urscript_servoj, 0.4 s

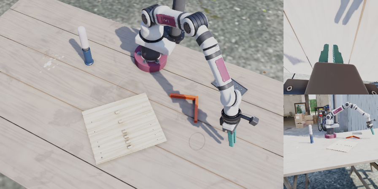R joints -59 54 74 -2 37 141, 290 509 66, 13 33 -94, -99 13 -9, 10. Camera 862 392 1091, -49 -25 -83, -46 89 0
servoj([-1.0247, 0.9457, 1.2867, -0.0407, 0.6474, 2.4591])
rq_move(223)

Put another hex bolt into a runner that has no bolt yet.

servoj([-1.1876, 0.9090, 1.3258, -0.1395, 0.7916, 2.4356])
